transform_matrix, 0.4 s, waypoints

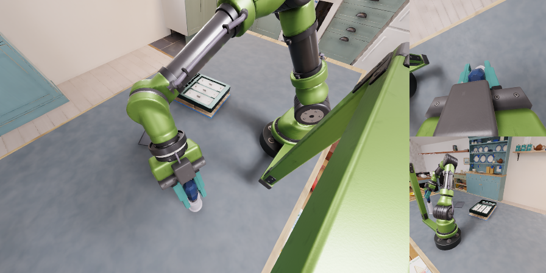R 93 413 183, -53 16 -83, 26 97 2, 31. Camera 27 448 533, 36 -41 -84, -75 -67 0
matrix: -0.809 0.258 -0.528 0.093 0.203 0.966 0.160 0.413 0.551 0.022 -0.834 0.183; gripper: 0.031

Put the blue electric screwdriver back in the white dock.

matrix: -0.810 0.258 -0.527 0.094 0.197 0.966 0.170 0.415 0.553 0.033 -0.833 0.167; gripper: 0.000
